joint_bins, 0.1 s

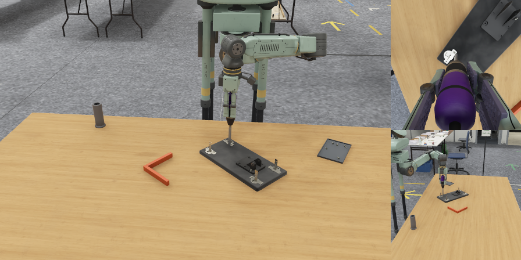R joints -65 103 73 126 -111 -96 33, 588 -7 172, -1 0 -100, 99 -14 -1, 36. Torso joints 619. Base. Camera 1823 -4 788, -86 -10 -50, -11 99 -1

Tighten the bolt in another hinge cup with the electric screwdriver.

128 128 128 128 128 128 128 42 128 128 128 128
